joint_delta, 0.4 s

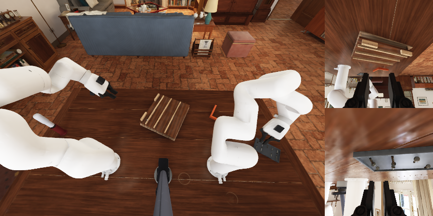R joints -7 55 -60 106 22 94 140, 211 -647 57, -55 54 -64, -70 -72 0, 13. L joints 24 -20 -42 134 26 74 65, 414 328 250, 0 -64 -77, 100 0 0, 30. Camera -87 2 799, 59 2 -81, 3 -100 0

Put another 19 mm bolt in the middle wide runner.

R518501505546504458488499
